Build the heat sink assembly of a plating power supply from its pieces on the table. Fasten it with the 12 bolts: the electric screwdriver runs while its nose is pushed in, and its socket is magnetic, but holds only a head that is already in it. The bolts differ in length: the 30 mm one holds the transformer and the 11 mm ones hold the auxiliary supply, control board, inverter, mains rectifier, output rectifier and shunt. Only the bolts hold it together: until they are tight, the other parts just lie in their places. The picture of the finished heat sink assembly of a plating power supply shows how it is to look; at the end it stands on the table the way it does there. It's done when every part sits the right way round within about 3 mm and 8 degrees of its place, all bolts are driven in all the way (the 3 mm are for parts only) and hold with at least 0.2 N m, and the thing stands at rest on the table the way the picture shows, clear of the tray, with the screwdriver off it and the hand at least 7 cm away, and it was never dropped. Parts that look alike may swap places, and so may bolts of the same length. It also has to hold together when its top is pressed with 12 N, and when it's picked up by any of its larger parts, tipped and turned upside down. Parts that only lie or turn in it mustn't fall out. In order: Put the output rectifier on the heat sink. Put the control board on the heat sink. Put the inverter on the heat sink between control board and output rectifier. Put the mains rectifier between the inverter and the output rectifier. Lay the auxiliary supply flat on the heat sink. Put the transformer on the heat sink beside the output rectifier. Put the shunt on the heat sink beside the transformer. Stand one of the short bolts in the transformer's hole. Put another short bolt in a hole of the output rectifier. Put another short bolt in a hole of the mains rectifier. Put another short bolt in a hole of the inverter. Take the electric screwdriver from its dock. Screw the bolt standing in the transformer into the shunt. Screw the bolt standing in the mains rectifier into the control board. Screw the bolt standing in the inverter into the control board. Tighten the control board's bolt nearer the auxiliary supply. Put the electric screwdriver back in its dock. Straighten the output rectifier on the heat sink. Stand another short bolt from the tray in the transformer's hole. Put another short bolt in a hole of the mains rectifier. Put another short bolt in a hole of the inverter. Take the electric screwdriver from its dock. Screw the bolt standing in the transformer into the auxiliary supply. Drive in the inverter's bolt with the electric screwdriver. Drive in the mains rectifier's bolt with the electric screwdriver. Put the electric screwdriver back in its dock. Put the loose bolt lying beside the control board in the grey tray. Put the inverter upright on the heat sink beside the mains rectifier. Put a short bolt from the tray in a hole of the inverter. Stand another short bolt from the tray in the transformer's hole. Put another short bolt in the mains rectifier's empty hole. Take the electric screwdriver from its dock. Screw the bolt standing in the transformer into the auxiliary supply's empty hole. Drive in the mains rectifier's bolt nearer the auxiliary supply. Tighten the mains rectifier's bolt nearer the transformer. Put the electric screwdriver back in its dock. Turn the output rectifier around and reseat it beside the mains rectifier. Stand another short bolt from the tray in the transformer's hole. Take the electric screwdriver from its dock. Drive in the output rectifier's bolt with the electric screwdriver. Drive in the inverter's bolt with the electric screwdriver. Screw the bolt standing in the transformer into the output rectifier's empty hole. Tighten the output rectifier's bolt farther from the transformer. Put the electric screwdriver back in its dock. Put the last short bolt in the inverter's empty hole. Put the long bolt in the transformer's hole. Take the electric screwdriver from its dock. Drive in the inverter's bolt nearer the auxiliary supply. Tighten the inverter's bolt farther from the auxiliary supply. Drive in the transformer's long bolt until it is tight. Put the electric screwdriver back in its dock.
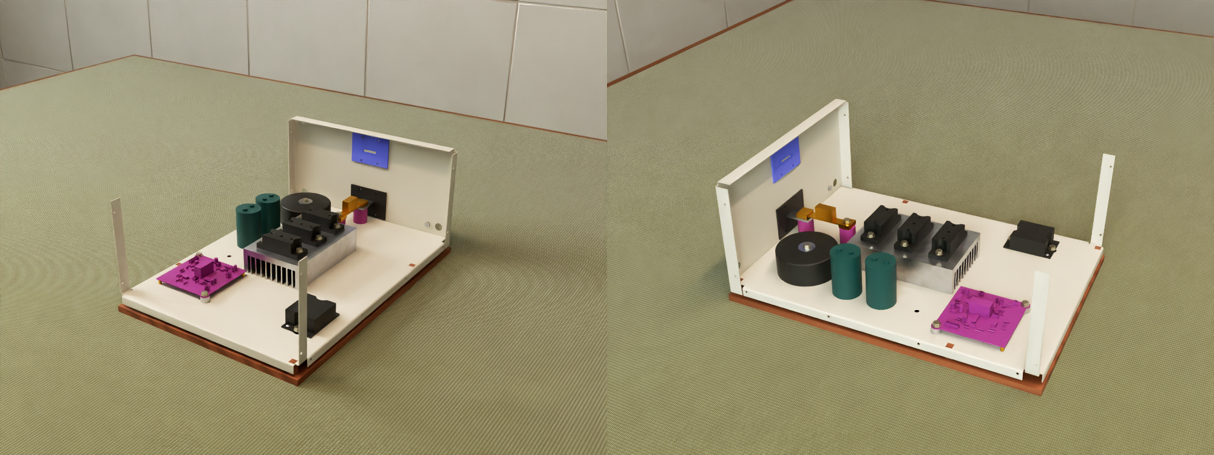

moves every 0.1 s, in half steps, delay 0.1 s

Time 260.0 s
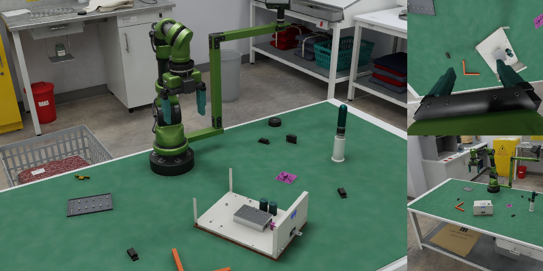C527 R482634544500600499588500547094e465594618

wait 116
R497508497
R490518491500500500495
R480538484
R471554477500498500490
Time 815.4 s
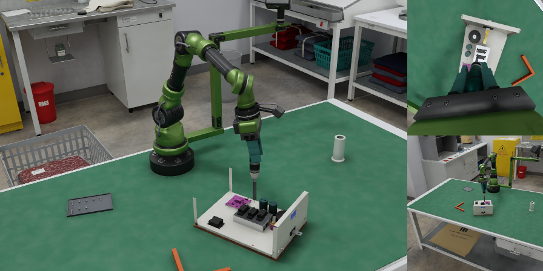C527 R534666541518598497480501402031e485599609

hold
hold
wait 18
R497498503500502500500
R491500508500504500500
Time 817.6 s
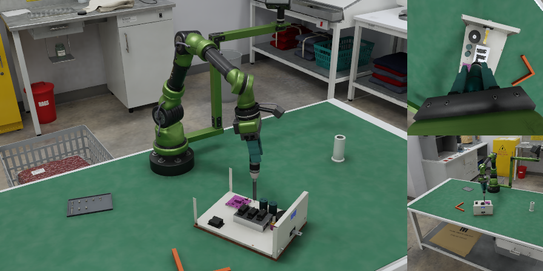C527 R534666541518598497480501402031e485599609

R481504515500506500500
R469508528499510502500
R454510541499516502500
R441512549500520500500
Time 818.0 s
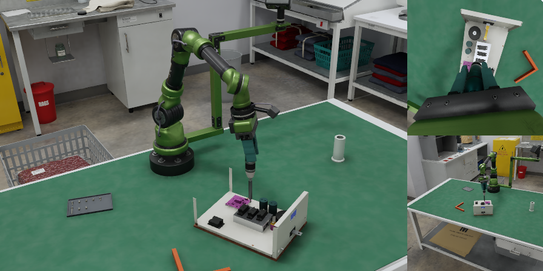C527 R530667544517598496475500403031e482597613

R438512552500520500500
R441512545502518501500
R447512538502516501500
R460510528502512501500
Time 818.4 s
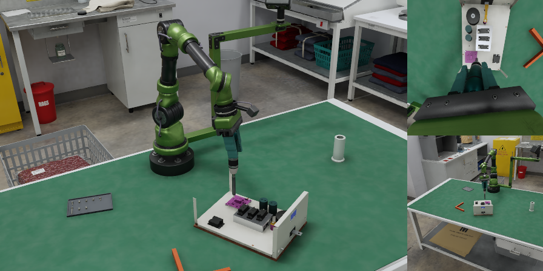C527 R517670554517598493462500408031e469593623

R475506520500508500500
R489502509
hold
R500498500
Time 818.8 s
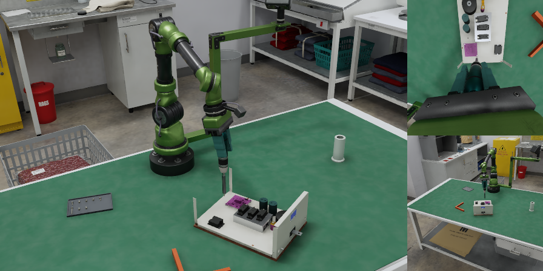C527 R511672559517598492455500410031e463592627

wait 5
R500500500
R502504499
R505512497
R506520495
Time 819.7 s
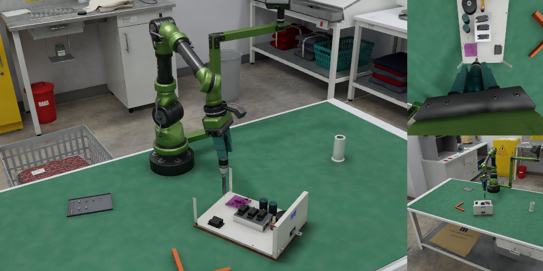C527 R511673558517598492456500410031e464592627

R506524495
R506520495
R503512497
hold
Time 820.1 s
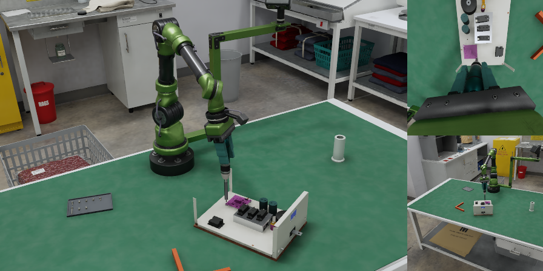C527 R513678557516598492456500410031e467593625

R500500500
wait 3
R500500500
R500504500
R499506502
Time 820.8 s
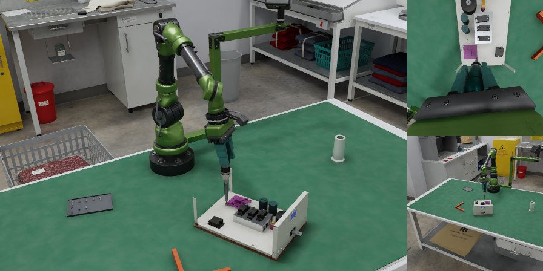C527 R513678557516598492456500410031e467593625

R499504502
R500502500
R500502500
R500502500
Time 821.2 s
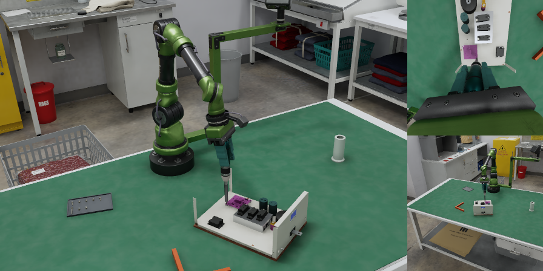C527 R513679558517598492456500410031e467593624

hold
hold
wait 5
R500502500
R499504502
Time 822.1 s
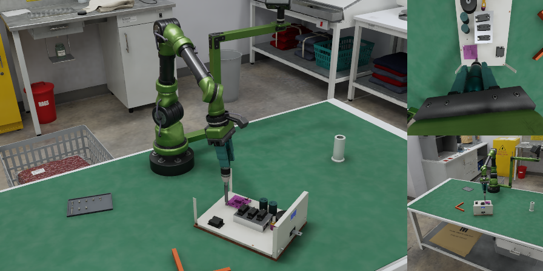C527 R513680558516598492456500410031e468593624

hold
hold
hold
R500500500
